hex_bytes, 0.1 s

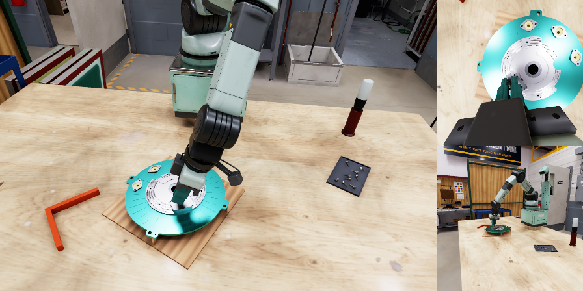R -77 507 439, -37 93 4, 7 -1 100, 8. Camera 600, 2 62 78, 100 -3 0

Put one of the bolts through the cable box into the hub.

7FB8057FF800800800FFF
